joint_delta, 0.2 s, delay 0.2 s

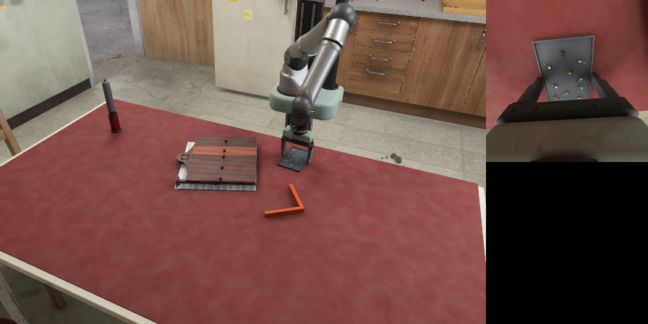R joints -51 45 -41 112 45 41 -12, 492 153 773, -1 -1 -100, -9 -100 1, 96. Torso joints 453. Base. Camera 1688 443 1616, -75 -32 -58, -40 92 0

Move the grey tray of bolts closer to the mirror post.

R501502501499500499500514 B500500500
